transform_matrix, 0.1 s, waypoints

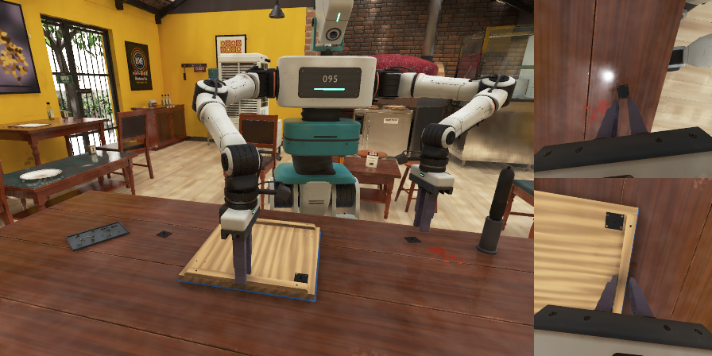R 599 -267 38, 0 0 -100, 97 -23 0, 27. L 400 237 50, 1 0 -100, -100 -4 -1, 20. Base. Camera 1149 -231 440, -95 3 -31, 3 100 1
right matrix: 0.231 0.973 0.003 0.599 0.973 -0.231 -0.003 -0.267 -0.002 0.004 -1.000 0.038; gripper: 0.027
left matrix: 0.039 -0.999 0.008 0.400 -0.999 -0.039 -0.002 0.237 0.003 -0.008 -1.000 0.050; gripper: 0.020
base: 0.000 0.000 0.000

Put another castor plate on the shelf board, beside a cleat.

right matrix: 0.234 0.972 0.004 0.592 0.972 -0.234 -0.005 -0.276 -0.003 0.005 -1.000 0.053; gripper: 0.020
left matrix: 0.033 -0.999 0.005 0.400 -0.999 -0.033 -0.007 0.237 0.007 -0.005 -1.000 0.050
